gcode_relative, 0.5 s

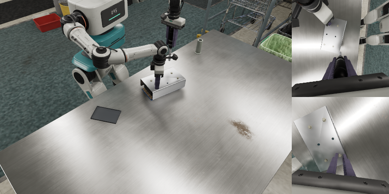R 503 -79 849, -3 1 -100, 56 -83 -2, 20. L 461 131 1008, 0 0 -100, -100 5 0, 30. Base. Camera 1008 -952 1745, -39 59 -70, 83 56 1

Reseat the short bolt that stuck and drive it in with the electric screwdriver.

T1 G91 G1 X0.1 Y-0.2 Z-0.3 A-0.9 B0.1 C-21.5 S20.1
T2 G91 G1 X0.0 Y0.0 Z0.0 A0.0 B0.0 C0.0 S14.1
